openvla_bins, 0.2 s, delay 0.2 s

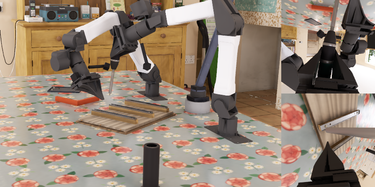R -147 14 1754, 44 88 -16, 67 -44 -60, 0. L -95 -146 1754, -74 30 60, -62 6 -79, 34. Camera 473, 2 -97 -22

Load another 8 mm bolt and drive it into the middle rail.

129 138 129 127 125 126 1 130 137 123 128 127 120 82
